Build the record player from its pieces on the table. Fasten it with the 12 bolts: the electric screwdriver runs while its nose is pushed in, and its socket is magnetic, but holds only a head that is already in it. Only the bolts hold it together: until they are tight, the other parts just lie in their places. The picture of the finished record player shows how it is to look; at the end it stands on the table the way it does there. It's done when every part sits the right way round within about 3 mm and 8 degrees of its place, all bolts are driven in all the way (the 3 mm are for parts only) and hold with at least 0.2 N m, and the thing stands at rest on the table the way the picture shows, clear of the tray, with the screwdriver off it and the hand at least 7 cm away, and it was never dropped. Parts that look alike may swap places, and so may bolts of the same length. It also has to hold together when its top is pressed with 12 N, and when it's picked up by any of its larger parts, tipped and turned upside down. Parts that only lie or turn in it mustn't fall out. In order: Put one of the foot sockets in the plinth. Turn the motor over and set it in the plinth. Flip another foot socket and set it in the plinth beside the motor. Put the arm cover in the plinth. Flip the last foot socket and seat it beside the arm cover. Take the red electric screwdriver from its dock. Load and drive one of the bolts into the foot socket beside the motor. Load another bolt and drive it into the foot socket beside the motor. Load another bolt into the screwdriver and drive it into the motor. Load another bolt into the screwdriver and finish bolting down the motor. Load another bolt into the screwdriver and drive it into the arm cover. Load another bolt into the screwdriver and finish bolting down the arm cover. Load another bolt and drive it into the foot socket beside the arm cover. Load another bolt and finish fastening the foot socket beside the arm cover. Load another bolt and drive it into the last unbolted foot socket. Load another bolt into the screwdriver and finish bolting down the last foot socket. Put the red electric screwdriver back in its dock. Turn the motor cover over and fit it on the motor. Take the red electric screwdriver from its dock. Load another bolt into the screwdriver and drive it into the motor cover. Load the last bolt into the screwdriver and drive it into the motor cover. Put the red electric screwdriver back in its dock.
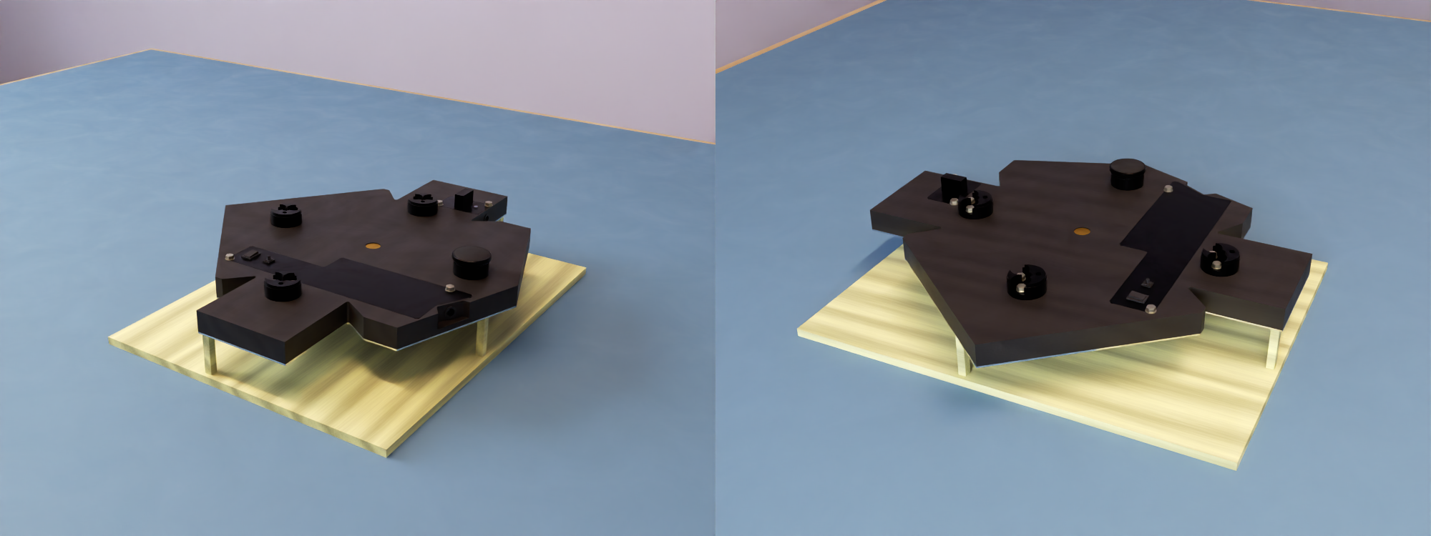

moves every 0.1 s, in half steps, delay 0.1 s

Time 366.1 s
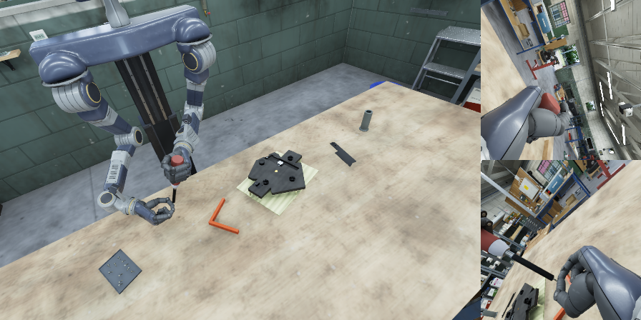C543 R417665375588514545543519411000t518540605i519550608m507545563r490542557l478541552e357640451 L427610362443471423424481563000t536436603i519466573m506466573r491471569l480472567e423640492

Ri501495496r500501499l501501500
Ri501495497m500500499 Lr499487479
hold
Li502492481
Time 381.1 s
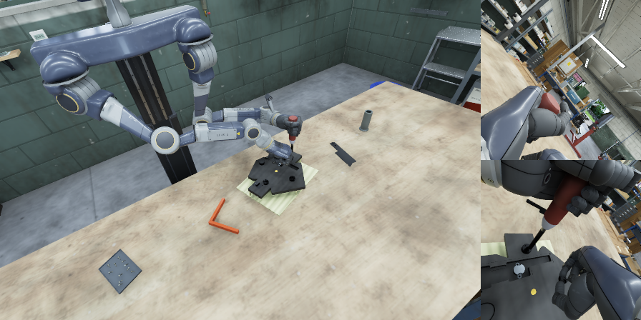C543 R519677429500600500600500502001t517535606i518559608m506543574r490541566l478539559e419615406 L532641435492491401401513507000t536436603i519466573m505467573r491471569l481472567e434645482

hold
L498502502
hold
L497502505
L496500503r499487480
L496500499
hold
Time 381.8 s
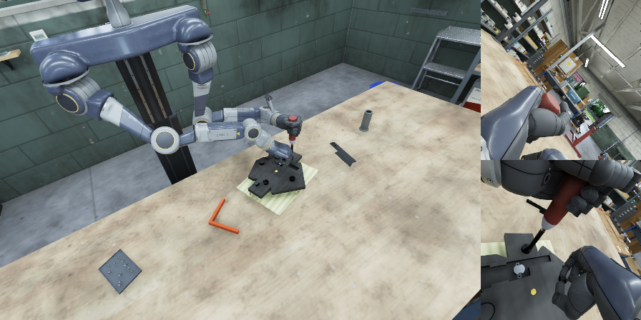C543 R519677429500600500600500502001t517535606i518559608m506543574r490541566l478539559e419615406 L532641435492491401401513507000t536436603i519466573m505467573r491471569l480472567e434645482

L498502498
L498502500
L498500502
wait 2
Lr498487480
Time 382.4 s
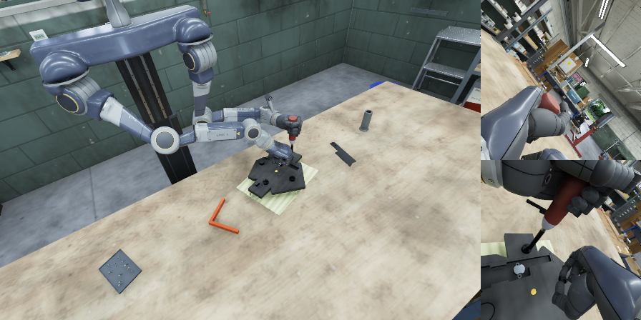C543 R519677429500600500600500502001t517535606i518559608m506543574r490541566l478539559e419615406 L532641435492492401401513507000t536436603i520466573m505467573r491471569l480472567e434645482

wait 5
Ll497490480
hold
hold
L498504502
L498506502l498489480
L498506500498500500500
L498506500
L498506500
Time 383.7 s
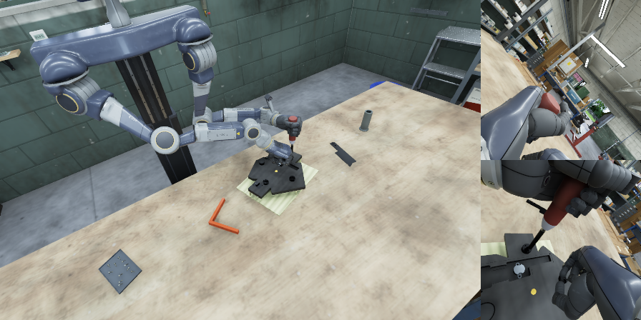C543 R519677429500600500600500502001t517535606i518559608m506543574r490541566l478539559e419615406 L532641435492492401401513507000t536436603i520466573m505467573r491471569l480472567e434645481

L498508502496500501500
hold
hold
Ll498489479
